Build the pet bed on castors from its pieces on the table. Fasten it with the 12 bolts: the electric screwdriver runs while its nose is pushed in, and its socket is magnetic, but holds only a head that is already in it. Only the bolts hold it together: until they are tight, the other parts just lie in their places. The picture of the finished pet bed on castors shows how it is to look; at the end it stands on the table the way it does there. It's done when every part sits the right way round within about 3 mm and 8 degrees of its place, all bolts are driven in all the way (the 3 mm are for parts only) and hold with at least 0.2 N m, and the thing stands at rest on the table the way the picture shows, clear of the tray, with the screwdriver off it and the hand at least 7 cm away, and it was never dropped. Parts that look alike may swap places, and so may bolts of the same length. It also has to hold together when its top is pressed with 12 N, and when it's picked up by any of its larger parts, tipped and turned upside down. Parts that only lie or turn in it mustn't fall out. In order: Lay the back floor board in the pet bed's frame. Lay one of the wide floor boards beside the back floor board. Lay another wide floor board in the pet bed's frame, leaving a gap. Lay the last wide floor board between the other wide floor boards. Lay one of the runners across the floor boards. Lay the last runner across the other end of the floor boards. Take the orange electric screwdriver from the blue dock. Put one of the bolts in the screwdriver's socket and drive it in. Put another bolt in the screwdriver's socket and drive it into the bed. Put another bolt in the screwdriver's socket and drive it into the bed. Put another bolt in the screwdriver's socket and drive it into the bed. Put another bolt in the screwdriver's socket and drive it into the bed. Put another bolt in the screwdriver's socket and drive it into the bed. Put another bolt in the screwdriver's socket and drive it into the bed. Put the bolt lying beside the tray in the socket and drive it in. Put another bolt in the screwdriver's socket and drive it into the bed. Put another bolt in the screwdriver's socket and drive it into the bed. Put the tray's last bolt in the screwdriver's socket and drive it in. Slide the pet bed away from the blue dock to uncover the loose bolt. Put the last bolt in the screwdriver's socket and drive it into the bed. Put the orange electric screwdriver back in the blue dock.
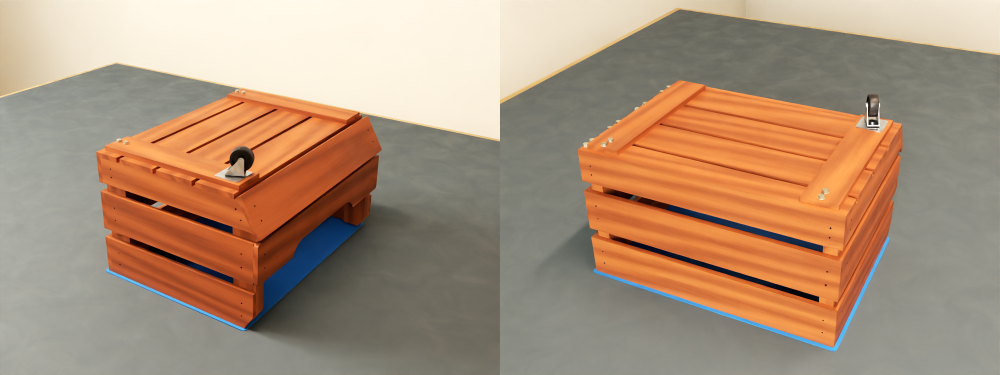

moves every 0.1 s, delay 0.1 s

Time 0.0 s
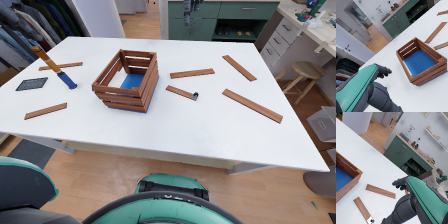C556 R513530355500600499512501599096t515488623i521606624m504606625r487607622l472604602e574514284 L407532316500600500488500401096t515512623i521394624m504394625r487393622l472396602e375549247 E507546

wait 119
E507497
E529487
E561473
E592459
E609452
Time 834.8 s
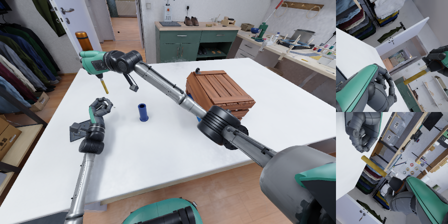C547 R427554362453513587414516451000t535563603i520537568m505536568r491532564l478531562e540569296 L433592346551481584585500448000t517462606i519445607m506456571r490459562l479461556e445607211 E486537

Lm500500502r500500502
Lr500500502l500500502
Lm500501501r500500502
Lr500500502
hold
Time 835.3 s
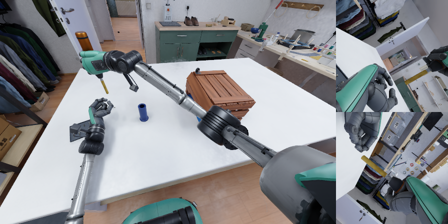C547 R427554362453513587414516451000t535563603i520537568m505536568r491532564l478531562e540569296 L433593346551481584585500448000t517464606i518442608m506457575r490459565l479461560e445607211 E486537

Rr499511488 Lr500501501
Lr500501501
R500498499
R500495499m500510490
R501491500
R504487501
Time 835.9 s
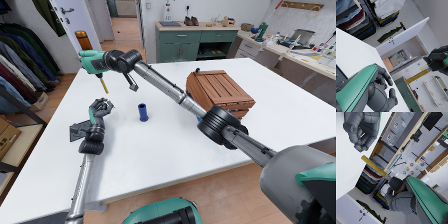C547 R427552362453513587414516451000t535563603i520537568m506535568r491532564l478530562e540568296 L433593346551481584585500448000t517464606i518442608m506457575r490460566l479461560e445607211 E486537

R511485502499502500500
R521484504499504500500
R532485507499505500500e526493507
R540486510500506499500
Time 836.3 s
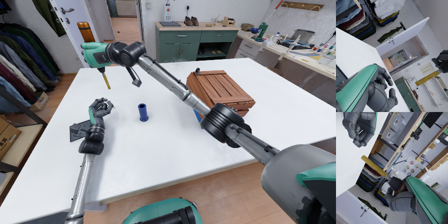C547 R436547363457513589412515455000t535563603i520537568m506535568r491532564l478530562e546567298 L433593346551481584585500448000t517464606i518442608m506457575r490460566l479461560e445607211 E486537

R543486511500507500500
R544487510499507500500
R544487510499507500500r498511488
R544486510499507499500
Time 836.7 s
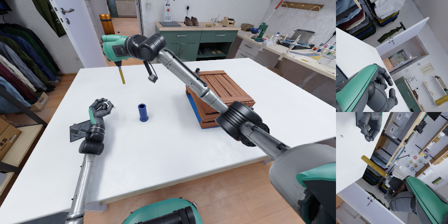C547 R454541368465513593408515464000t535563603i520537568m506535568r491532564l478530562e558567298 L433593346551481584585500448000t517464606i518442608m506457575r490460566l479461560e445607211 E486537

R543488510499507499500
R542488510499507500500
R535490509499506500500m499511491
R524492506500505500500
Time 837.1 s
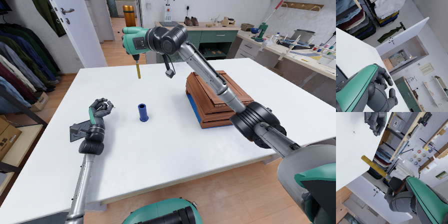C547 R471537372474513596405515472000t535563603i520537568m506535568r491532564l478530562e568566297 L433593346551481584585500448000t517464606i518442608m506457575r490460566l479461560e445607211 E486537

R513495503
R505497501
hold
Ri501508487
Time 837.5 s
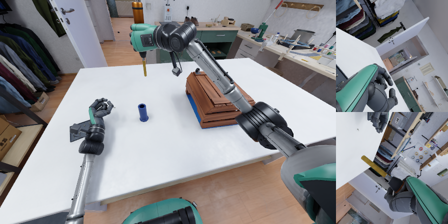C547 R475536373476513596404515475000t535563603i520537568m505536568r491532564l478531562e570565297 L433593346551481584585500448000t517464606i518442608m506457575r490460566l479461560e445607211 E486537

R500499499
hold
Rr499511488
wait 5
Rm500511490 L502496499502502500500
L505490498504506500500
L510481496507513500500
L515473494510519500500e469497502
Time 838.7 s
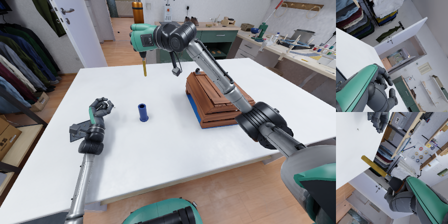C547 R475536373476513596404515475000t535563603i520537568m506536568r491532564l478530562e570565297 L435590346556478580582502443000t517464606i518442608m506457575r490460566l479461560e441607211 E486537

L518468494513522499500e470496508
L520467494514523499500
L520466494514524500500
Rr498511488 L520465494514524500500
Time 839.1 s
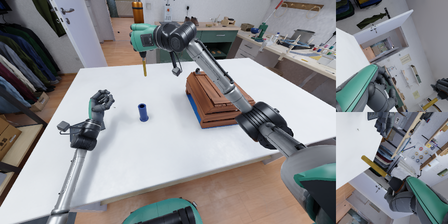C547 R475536373476513596404515475000t535563603i520537568m506536568r491532564l478530562e570565297 L444576343577465554561514422000t517464606i518442608m506457575r490460566l479461560e430605217 E486537

Ri500508487 L519468492512525501500
L519473489510525503500e484490523
L517480485506526505500
L516485482504526507500
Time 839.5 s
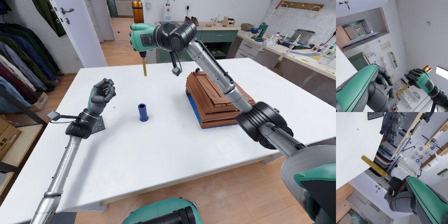C547 R475536373476513596404515475000t535563603i520537568m506536568r491532564l478530562e570565297 L452564337590461517530528409000t517464606i518442608m506457575r490460566l479461560e423601226 E486537

L514488480502526509500
L514489480502526509500
L514491481500525510500
L514495483498524512500
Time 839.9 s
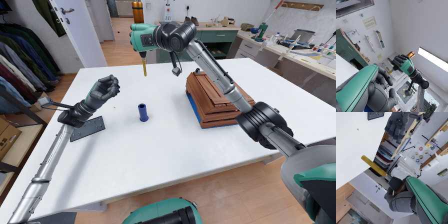C547 R475536373476513596404515475000t535563603i520537568m506536568r491532564l478530562e570566297 L459560328594471481491532406000t517464606i518442608m506457575r490460566l479461560e413594233 E486537

L512502486495521515500
L510510489492517517500
L509515491489514520500
L509516492488512521500
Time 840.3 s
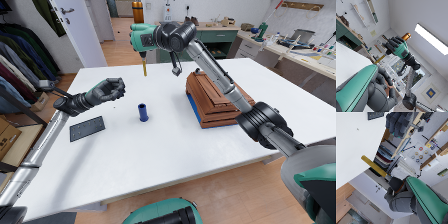C547 R475536373476513596404515475000t535563603i520537568m506536568r491532564l478530562e570566297 L463563322589488457459518411000t517464606i518442608m506457575r490460566l479461560e406586239 E486537

L509517493488512521500e484477513
Rm499511491 L509518494488512521500
Rl499511487 L506518495489509522500
Rr499511488 L503520497489506523500
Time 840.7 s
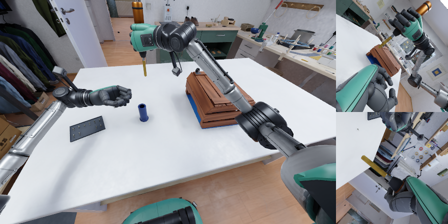C547 R475536373477513596404515475000t535563603i520537568m505536568r491532564l478531562e570566297 L467571318581505442443487419000t517464606i518442608m506457575r490460566l479461560e401578244 E486537

L499522501490501524500
L494523505490496525500
L491524507491493525500
L491524508492493525500
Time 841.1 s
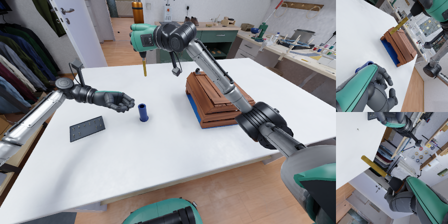C547 R475536373476513596404515475000t535563603i520537568m505536568r491532564l478531562e570566297 L465581319577523440453456423000t517464606i518442608m506457575r490460566l479461560e397571247 E486537

L491524508492493525500
Rl499511486 L491524508492492526500
Rm500510490 L491525508492492526500
L491525508492493525500
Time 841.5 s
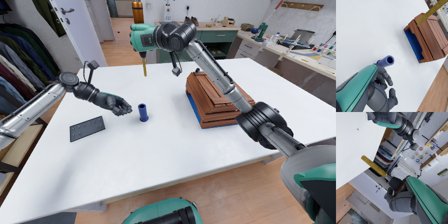C547 R475536373477513596404515475000t535563603i520537568m505536568r491532564l478531562e570565297 L461593323571543444482435426000t517464606i518442608m506457575r490460566l479461560e397565251 E486537

L489521510494492524500
L485516512497490524500e501484511
L481508514502488524500
L476503516507487523500
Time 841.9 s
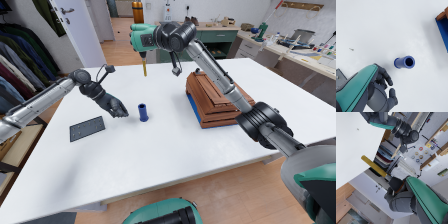C547 R475536373477513596404515475000t535563603i520537568m506535568r491532564l478531562e570565297 L455602328560562449515429432000t517464606i518442608m506457575r490460566l479461560e397559256 E486537

L473499518509486522500
Rm500511491 L472499519510486522500
L473498520510486522500
L474499519510486522500
